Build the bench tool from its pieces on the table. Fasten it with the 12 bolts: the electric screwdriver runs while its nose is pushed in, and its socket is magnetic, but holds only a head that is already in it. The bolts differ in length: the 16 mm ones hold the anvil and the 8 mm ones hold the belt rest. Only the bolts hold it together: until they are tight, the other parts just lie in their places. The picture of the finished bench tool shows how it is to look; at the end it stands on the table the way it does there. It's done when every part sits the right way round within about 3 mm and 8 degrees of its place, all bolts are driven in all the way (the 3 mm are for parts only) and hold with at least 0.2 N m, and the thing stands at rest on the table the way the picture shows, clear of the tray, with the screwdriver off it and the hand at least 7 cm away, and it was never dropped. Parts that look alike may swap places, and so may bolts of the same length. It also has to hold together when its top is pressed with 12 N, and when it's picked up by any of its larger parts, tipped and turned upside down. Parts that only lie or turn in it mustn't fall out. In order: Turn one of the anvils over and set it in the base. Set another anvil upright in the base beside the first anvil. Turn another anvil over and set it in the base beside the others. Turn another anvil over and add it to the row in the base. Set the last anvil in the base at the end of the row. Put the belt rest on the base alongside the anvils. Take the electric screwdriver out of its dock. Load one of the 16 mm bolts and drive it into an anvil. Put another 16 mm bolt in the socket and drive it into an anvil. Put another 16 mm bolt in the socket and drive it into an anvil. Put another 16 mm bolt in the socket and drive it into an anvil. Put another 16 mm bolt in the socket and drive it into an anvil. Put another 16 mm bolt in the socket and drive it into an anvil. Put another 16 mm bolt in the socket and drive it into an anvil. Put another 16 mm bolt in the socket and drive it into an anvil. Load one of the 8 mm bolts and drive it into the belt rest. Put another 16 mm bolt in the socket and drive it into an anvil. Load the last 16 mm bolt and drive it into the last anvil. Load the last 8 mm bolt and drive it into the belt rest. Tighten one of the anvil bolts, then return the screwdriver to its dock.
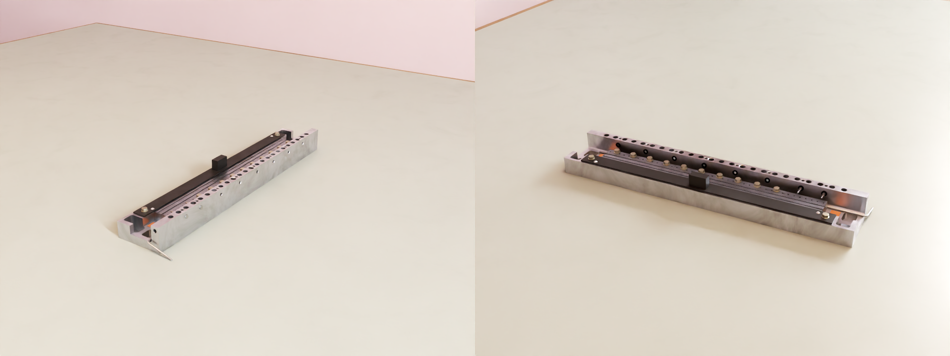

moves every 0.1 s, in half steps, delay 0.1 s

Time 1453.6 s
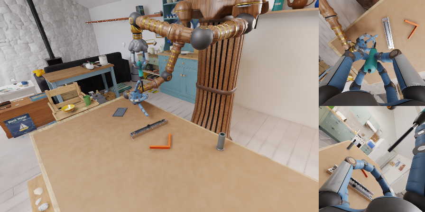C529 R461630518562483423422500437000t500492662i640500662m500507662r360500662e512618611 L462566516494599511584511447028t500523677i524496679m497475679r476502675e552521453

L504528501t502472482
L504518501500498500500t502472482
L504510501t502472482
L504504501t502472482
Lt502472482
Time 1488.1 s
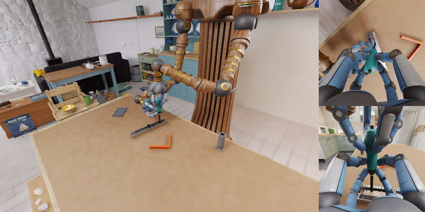C529 R489646498563500423445570455034t500469673i528503672m505523670r477496670e533623603 L490629497495599511582511444028t500523677i523496679m496475679r476504676e589594465

hold
Rt501515492r517504491
Rt501515492m492480487
Rt501515492
Rt501515492
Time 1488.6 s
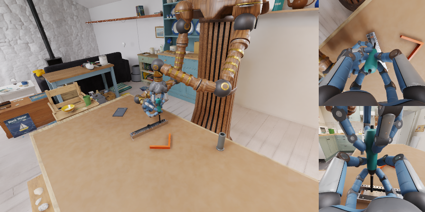C529 R489646498563500423445570455034t500469673i528503672m504523670r477496671e533623603 L490629497495599511582511444028t500523677i523496679m496475679r476504676e589594465

Rt501515492 L502506502t500478486i466504477m503535477r531497481
Rt501515492i472497482 Lt500492496i487501494m501513494r511499495
Rt501515492 Lt500501500i500500501m500500501r500500501
Rt501515492 Lt500501500i501500500m500499500r499500500
Rt501515492 Lt500502500i501500500m500499500r499500500
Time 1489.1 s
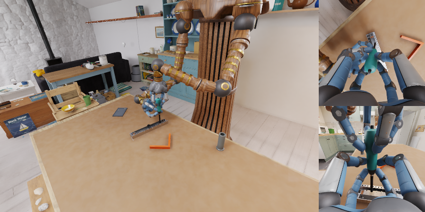C529 R489646498563500423445570455034t500469673i528503672m504523670r477496671e533623603 L490629497495599511582511444031t500525678i525495680m496473680r474504676e589594465

Rt501515492 Lt500502500i501500499m500499499r498500500
Rt501515492 Lt500506500i506501499m501494499r494499500
Rt501515492m492481487 Lt500513501i515503499m503487499r485498502
Rt501515491r516505491 Lt500512501i515504500m504484499r484497502
Rt501515491 Lt500509501i510503500m503491499r490498502
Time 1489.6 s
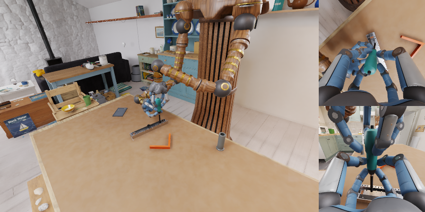C529 R489646498563500423445570455034t500469673i528503672m504522670r477496671e533623603 L490630497495599512582511444051t500535678i535497678m498464679r464502677e589595466

Rt501515491m491481487 Lm502497500r498498501
R504504501t501515492i472497481 Li500501500m501501500
Rt501515492
Rt501515492
Rt501515492i472497482
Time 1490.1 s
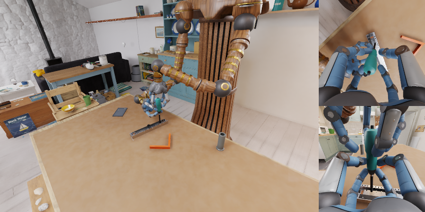C529 R489646498563500423445570455034t500469673i528503671m504522670r477496671e533623603 L490630497495599511582511444062t500541679i541500679m500459679r459500679e589595466

Rt501515492 L502498502498500498500e492490491
Rt501515492 L500496502493500497500
Rt501515492 L500496502493500497500e486478484
Rt501515492 L501498504493500497500e488476480
Rt501515492 L502498502493500497500e488476482
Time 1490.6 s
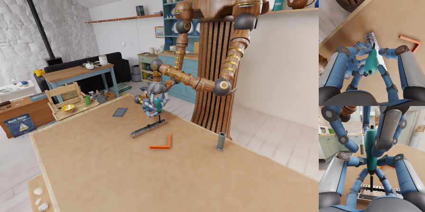C529 R489646498563500423445570455034t500469673i528503671m504522670r477496671e533623603 L490629498497600507582507443062t500541679i541500679m500459679r459500679e587592464

Rt501515492 L503498503493500497500e486478484
Rt501515492r516505492 L500496502493500497500e485476485
Rt501515492 L500496502493500497500
Rt501515492 Le492486491
Rt501515491i472497481
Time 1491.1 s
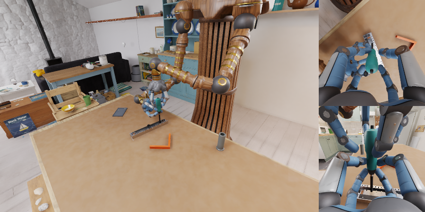C529 R489646498563500423445570455034t500469673i528503671m504522670r477496671e533623603 L490629498499600501582501443062t500541679i541500679m500459679r459500679e583586460

Rt501515491m491481487r516505491
Rt501515491
Rt501515492m490481488
Rt501515492
Rt501515492
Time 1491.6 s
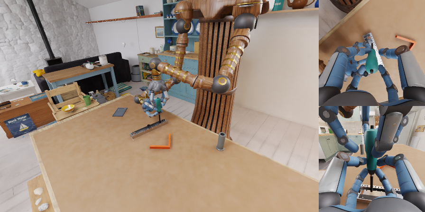C529 R489646498563500423445570455034t500469673i527503671m504522670r477496671e533623603 L490629498499600501582501443062t500541679i541500679m500459679r459500679e583585459

Rt501515492
Rt501515492
Rt501515492
Rt501515492
Rt501515492i472496481
Rt501515492
Rt501515492
Rt501515492
Rt501515492r516506492
Rt501515492
